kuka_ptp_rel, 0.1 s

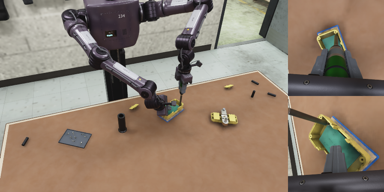R joints 73 -14 -108 34 -48 42 -96, 474 206 814, -35 61 -71, 78 -22 -58, 0. L joints 118 52 -131 108 -68 10 52, 459 282 925, -1 0 -100, 100 0 -1, 29. Torso joints 730. Base. Camera 1356 -212 1736, -73 22 -65, 30 95 -1

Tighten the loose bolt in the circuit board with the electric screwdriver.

L: GRIP(0.0)
